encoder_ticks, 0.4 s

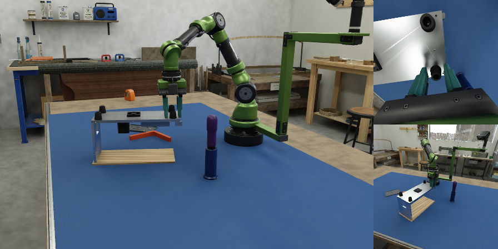R joints 33 25 62 102 -46 81 -62, 370 114 179, -3 1 -100, -97 25 3, 37. Camera 768 1223 473, -36 -89 -27, -93 38 1
2423,2331,2759,3213,1530,2970,1340,37

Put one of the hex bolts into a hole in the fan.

2429,2301,2751,3152,1513,3077,1268,37
